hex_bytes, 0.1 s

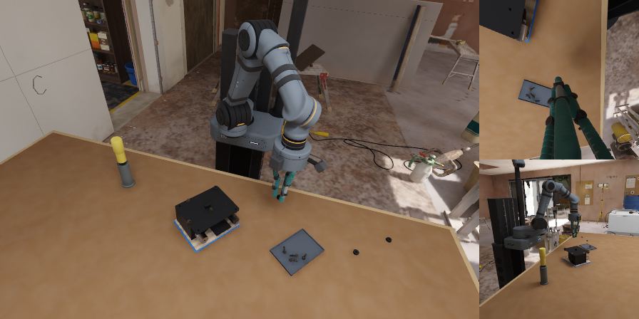R 174 578 551, 0 100 0, -23 0 97, 16. Base. Camera 704, 5 63 78, 100 -8 0

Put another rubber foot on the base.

91B7FD7EF7FB7F884AE47800800800
